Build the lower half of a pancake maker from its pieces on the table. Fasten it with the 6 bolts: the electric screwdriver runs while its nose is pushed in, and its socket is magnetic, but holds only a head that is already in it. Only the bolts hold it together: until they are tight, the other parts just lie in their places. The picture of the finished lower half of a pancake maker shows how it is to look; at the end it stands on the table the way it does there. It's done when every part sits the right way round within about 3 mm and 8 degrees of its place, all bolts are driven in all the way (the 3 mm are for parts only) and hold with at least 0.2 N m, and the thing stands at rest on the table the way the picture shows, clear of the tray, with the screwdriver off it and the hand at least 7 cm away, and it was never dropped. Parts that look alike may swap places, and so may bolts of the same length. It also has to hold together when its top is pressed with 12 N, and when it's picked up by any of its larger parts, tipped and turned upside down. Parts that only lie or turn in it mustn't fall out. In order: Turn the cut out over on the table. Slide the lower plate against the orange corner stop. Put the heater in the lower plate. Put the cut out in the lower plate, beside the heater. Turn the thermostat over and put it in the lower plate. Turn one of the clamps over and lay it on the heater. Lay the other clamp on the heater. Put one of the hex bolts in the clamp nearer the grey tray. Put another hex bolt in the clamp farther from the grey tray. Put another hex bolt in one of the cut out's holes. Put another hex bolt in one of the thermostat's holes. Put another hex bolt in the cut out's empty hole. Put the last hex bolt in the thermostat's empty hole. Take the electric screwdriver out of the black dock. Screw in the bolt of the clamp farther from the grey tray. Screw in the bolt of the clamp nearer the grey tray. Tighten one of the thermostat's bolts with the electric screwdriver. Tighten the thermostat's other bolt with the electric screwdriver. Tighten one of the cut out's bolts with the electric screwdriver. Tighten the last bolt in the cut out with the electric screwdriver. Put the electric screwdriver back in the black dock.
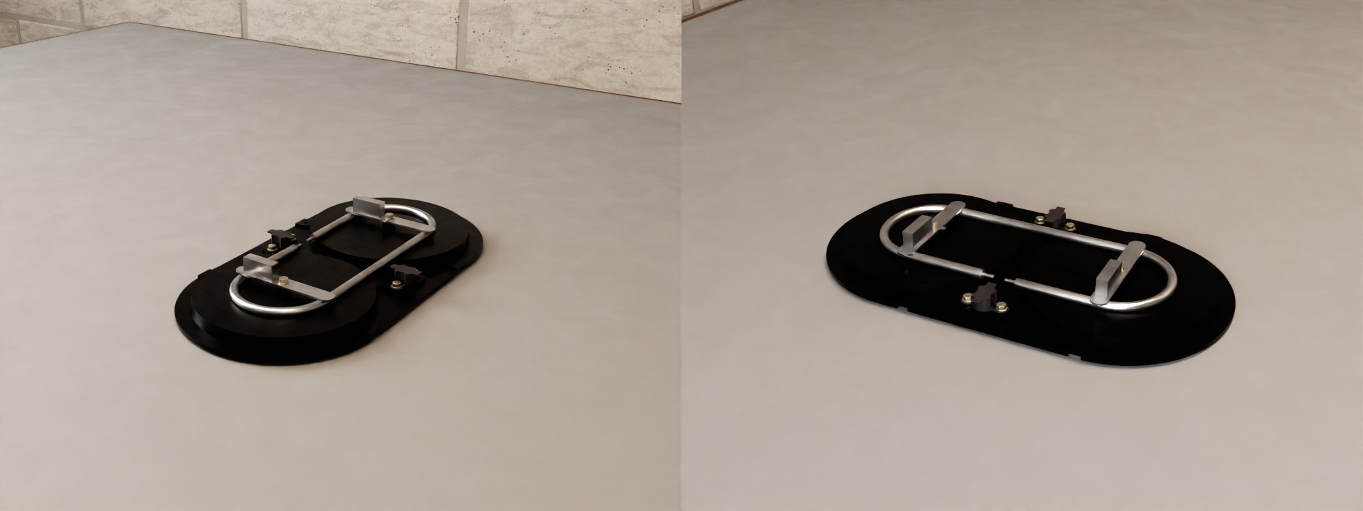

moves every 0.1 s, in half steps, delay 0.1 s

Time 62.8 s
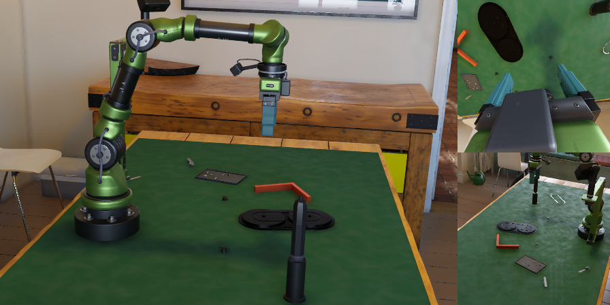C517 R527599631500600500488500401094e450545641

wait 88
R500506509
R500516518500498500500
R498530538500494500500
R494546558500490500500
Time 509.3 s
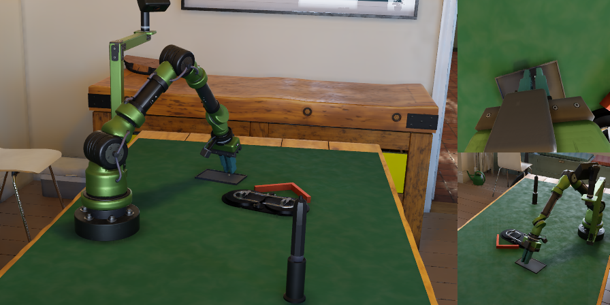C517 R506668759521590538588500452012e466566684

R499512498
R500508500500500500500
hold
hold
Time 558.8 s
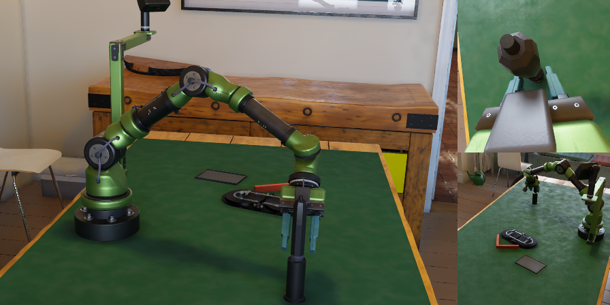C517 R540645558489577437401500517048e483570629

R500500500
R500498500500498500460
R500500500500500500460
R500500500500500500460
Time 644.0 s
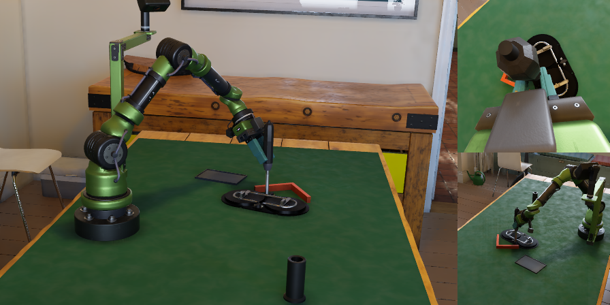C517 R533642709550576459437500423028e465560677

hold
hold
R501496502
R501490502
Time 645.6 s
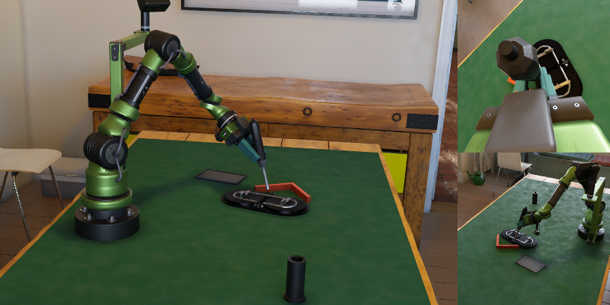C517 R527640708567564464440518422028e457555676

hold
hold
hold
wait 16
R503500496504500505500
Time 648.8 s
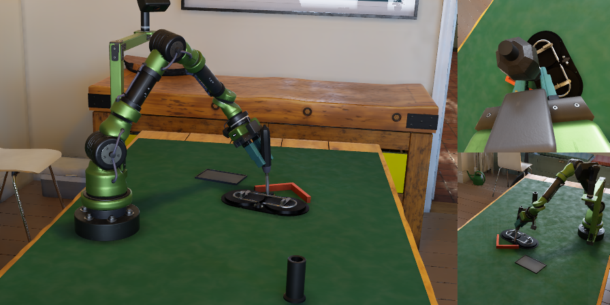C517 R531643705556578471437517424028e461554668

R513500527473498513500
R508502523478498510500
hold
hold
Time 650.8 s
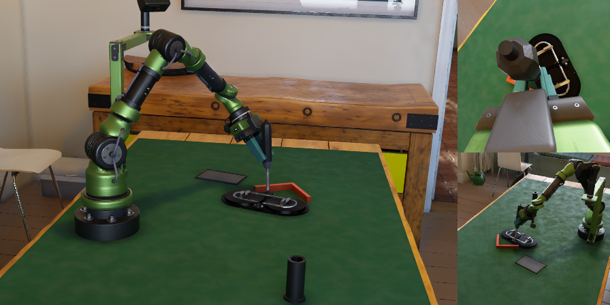C517 R532640705555578471437517424028e461554669

R498498496505500497500
R499498498
hold
hold
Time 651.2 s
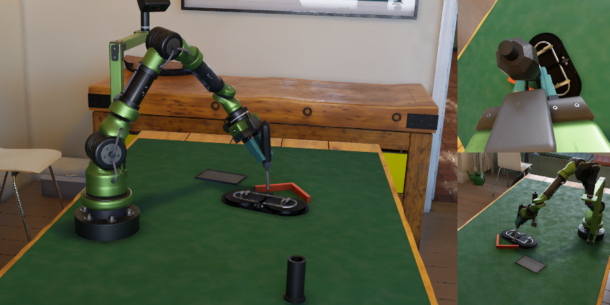C517 R531639704556579474437520425028e459552667

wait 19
R501498502497500499500
R503500507492500502500
R507502514486500507500
R510502522478500510500
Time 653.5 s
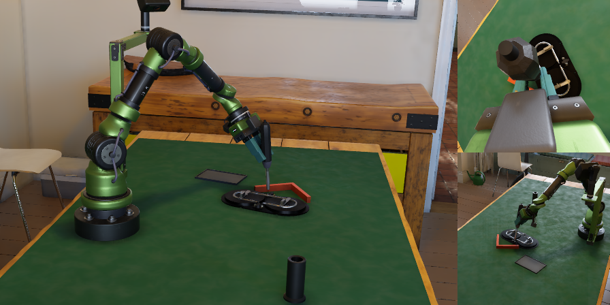C517 R532639705556578472437518425028e460553668

R512504525475500512500
R513506527473500513500
R515506526472500511500
R512508525474498510500
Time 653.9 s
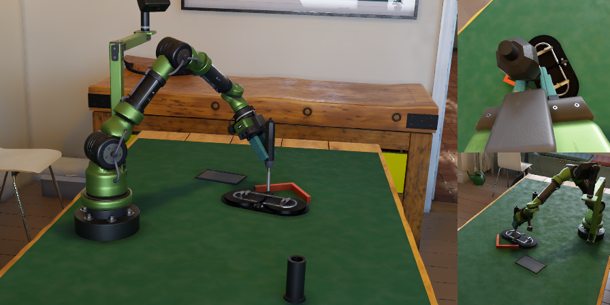C517 R534641710549577458436499423028e466561677

R509508520480498509500
R508506512487500506500
hold
R501504497
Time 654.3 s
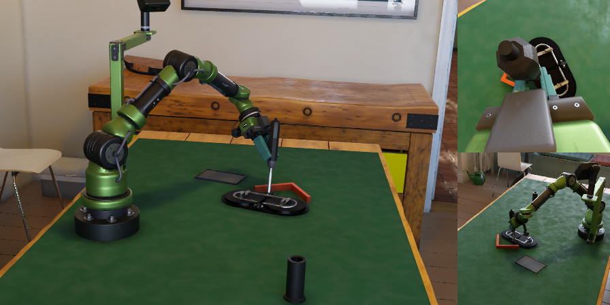C517 R536642714544573447437483424028e469570686

R500506496
hold
R497506493502500499500
R493504486511500495500
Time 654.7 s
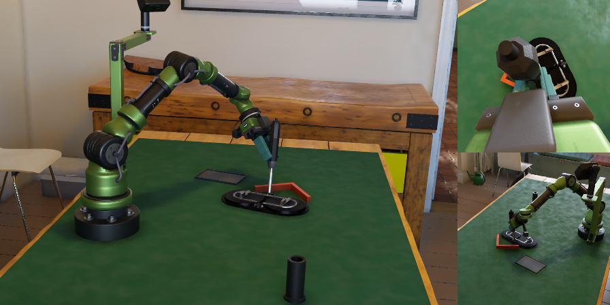C517 R536642714544572447437483424028e469570686

R488502475520500491500
R485502472526500490500
R485504472526500490500
R490506483517500494500
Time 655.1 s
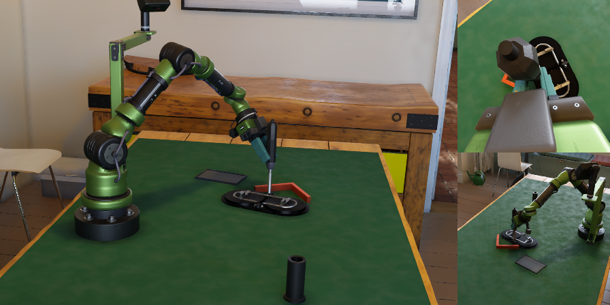C517 R535642710550575457437497423028e466562679

hold
R497506499
hold
hold
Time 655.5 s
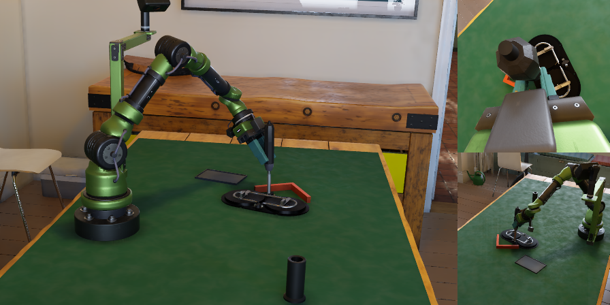C517 R533642708552577463437506423028e464559674

hold
hold
hold
R497502499
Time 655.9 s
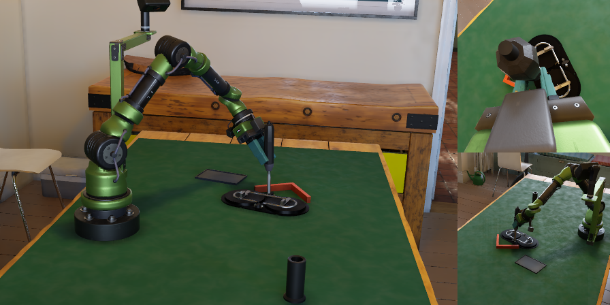C517 R533642708552577463437506423028e464559674

R498494501
R499490503
R504490505496500502500
R504490509491500504500
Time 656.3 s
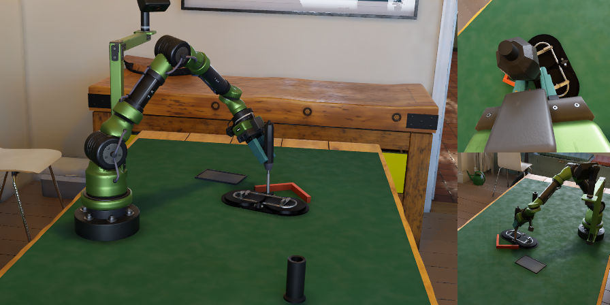C517 R533642708551577463437505423028e464558674

R507492514484500508500
R509492518481500507500
R509492520479500508500
R507492519481500507500
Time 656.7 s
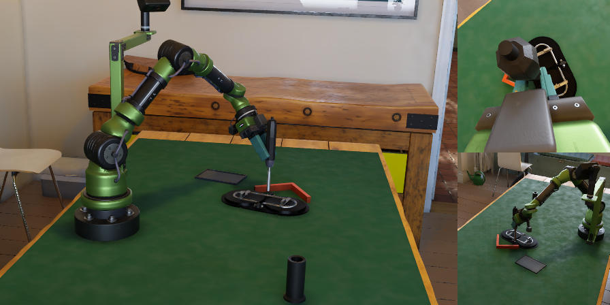C517 R534640710548576455437494423028e466563679

R504496514487500506500
R502498508493500503500
R502498504
hold
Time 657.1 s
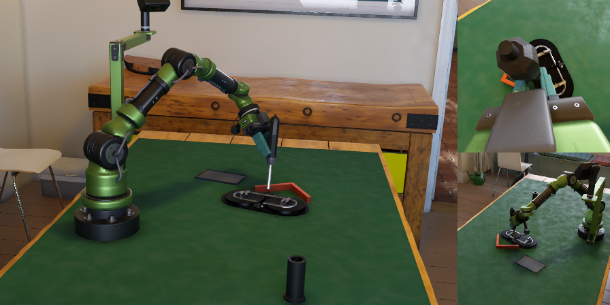C517 R535639713544573447437483424028e468568685

hold
hold
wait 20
R499498498502500499500
R498502492509500496500
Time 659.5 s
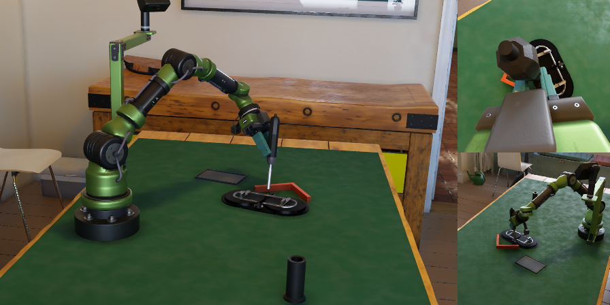C517 R536639713544573447437483424028e468568685

R495506485516500492500
R491510480520500491500e494464454
R489510481520500491500
R491506486513500494500
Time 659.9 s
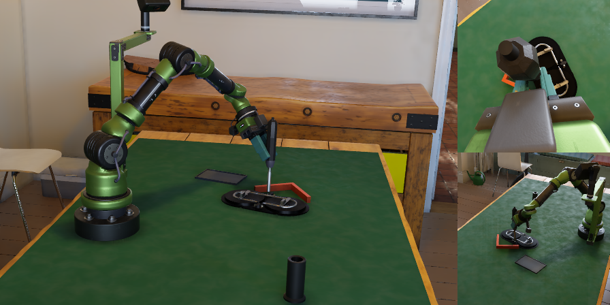C517 R534641710548576456437496423028e467563679

R496504495
hold
R498504501
R497502499
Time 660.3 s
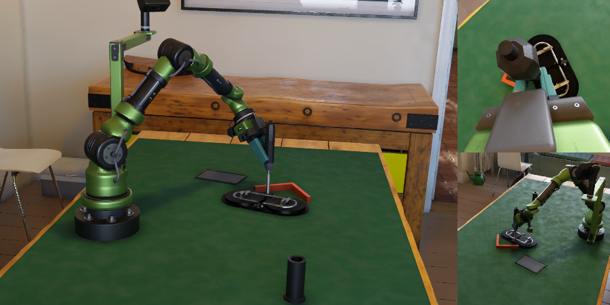C517 R533642709549577459437500423028e466561676

R498502496
hold
hold
hold
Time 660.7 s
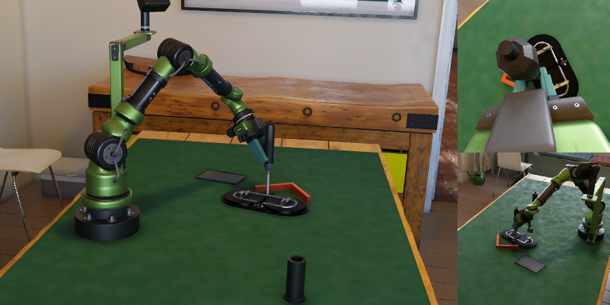C517 R533642709550577460437500423028e466561676

hold
R498502501
R496502502
R496502502500500500500
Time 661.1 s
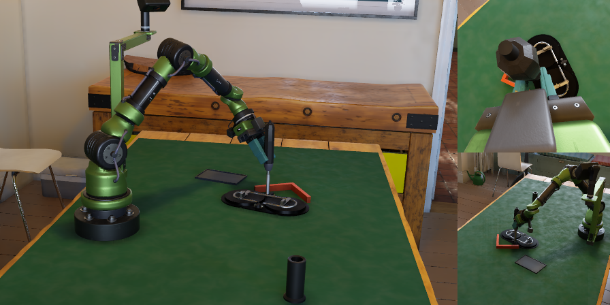C517 R533642709550577459437500423028e466561676

R497502504
hold
hold
hold
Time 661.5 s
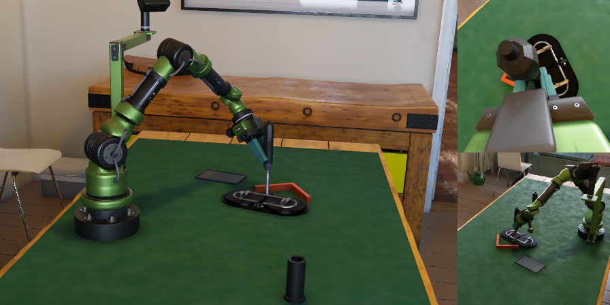C517 R533642709550576459437500423028e466561676

hold
hold
hold
R500498500
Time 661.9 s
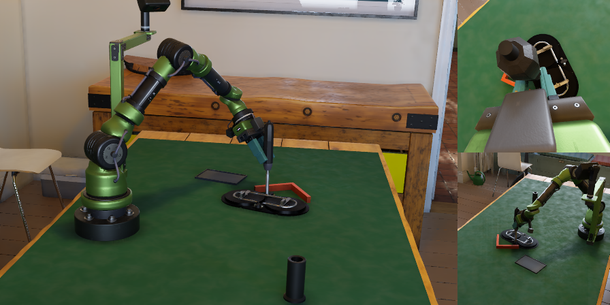C517 R533642709550576459437500423028e466561676

R500492500
R500486500
R497486499502500495500
R493492499501500488500
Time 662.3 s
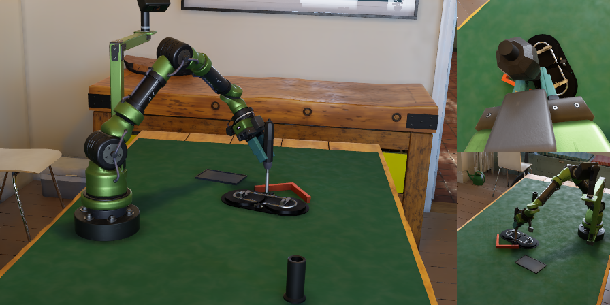C517 R533641709550577460437501423028e465560676

R487494500502498481500
R484494499503498479500
R483494497502498477500
R485494496503498479500
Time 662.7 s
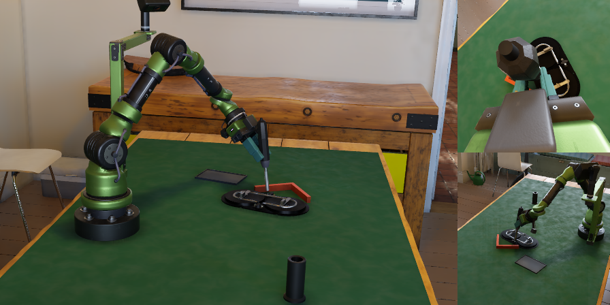C517 R530640709560570462438511422028e461557675

R488498497504500485500
R492498497502500490500
hold
hold
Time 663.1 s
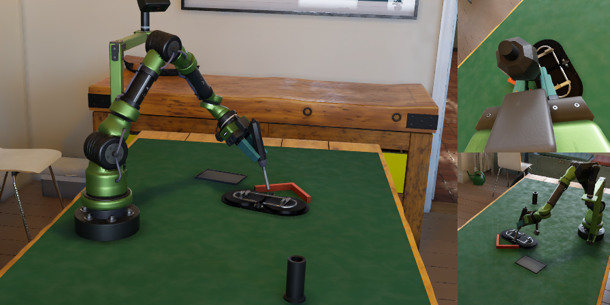C517 R528640708568564464440519422028e458555675

hold
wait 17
R501502497503500501500
R506506490509500509500
R514508482517500516500
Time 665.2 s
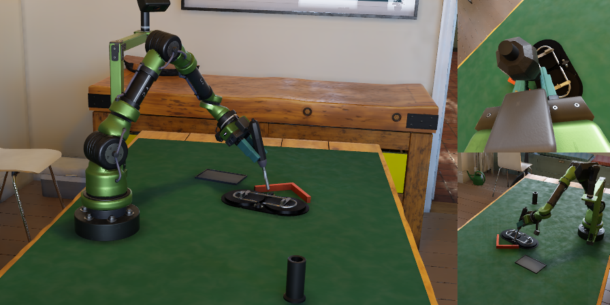C517 R528640708567565464440519422028e458555675

R517510481521500521500
R515510484517500518500
R507506492509500509500
R502502499
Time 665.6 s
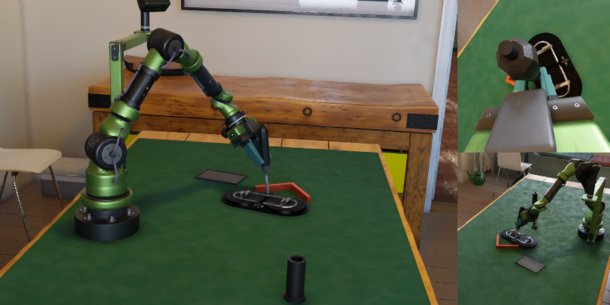C517 R531642704557577473437520425028e460553668

R498504501
R498506501
R501508502501500502500
R503506505497500504500
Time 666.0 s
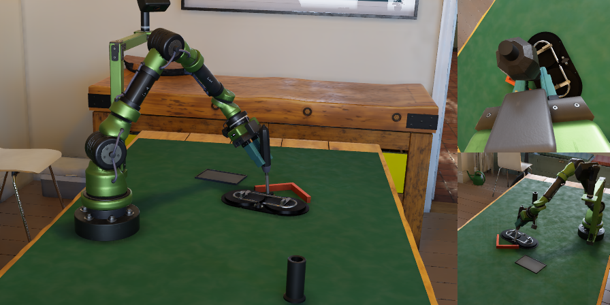C517 R531643704557578474437521425028e460553668

R507502514488500508500
R513498523478498510500
R515500526473498513500
R511502524474500510500
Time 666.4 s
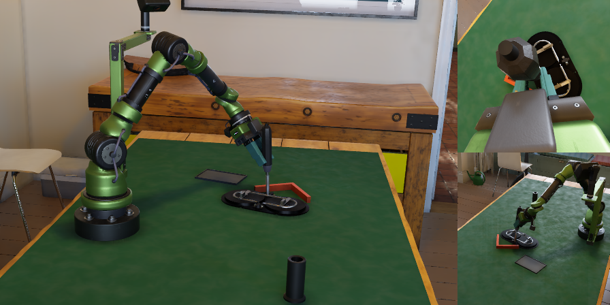C517 R532643707553578467437511423028e463557672

hold
R501504502496500502500
hold
hold
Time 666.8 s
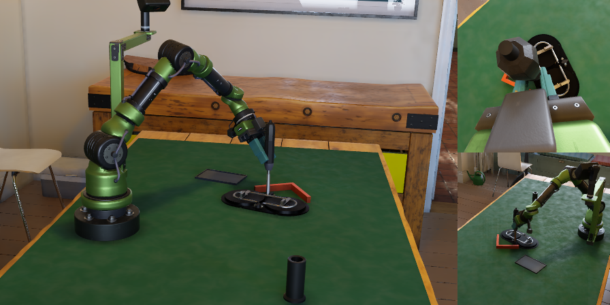C517 R534643710549576458436498423028e466562678

hold
hold
hold
hold
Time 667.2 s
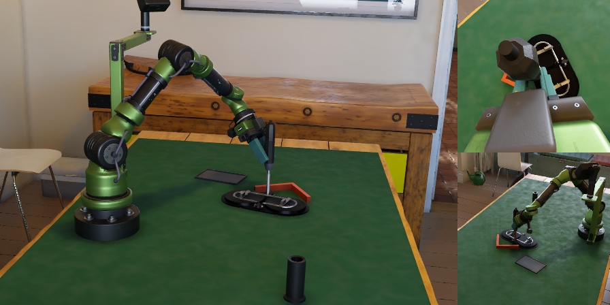C517 R534643710549576458436498423028e466562678

R499498498
R499490498
R498488496504500498500
R498490496507500497500
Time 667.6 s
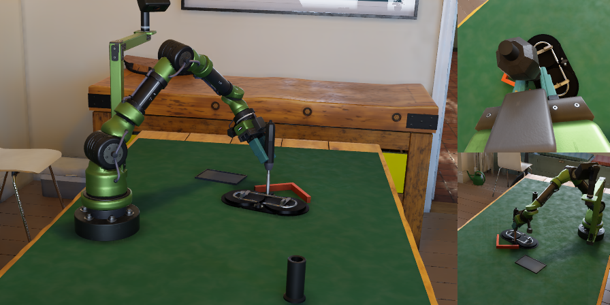C517 R533642710549576458436498423028e466562678

R496490491511500495500
R496488486516500492500
R493490481518500491500
R491492482518500491500
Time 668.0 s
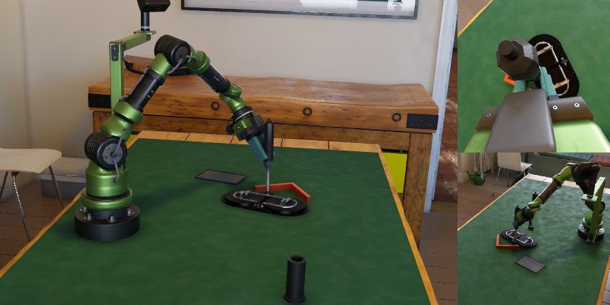C517 R533640708552578464437507423028e464557673

R491494486516500492500
R496496491511502495500
R497498495505502496500
R499498498501500497500
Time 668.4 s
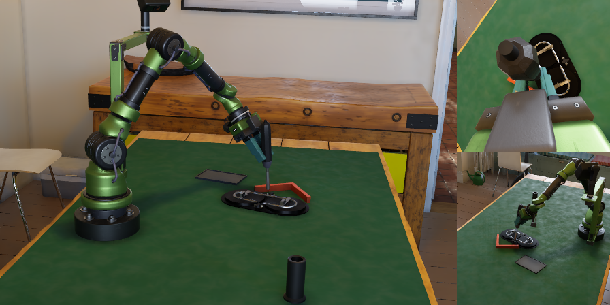C517 R531639705556579473437519425028e460553667

hold
hold
hold
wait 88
R501494497
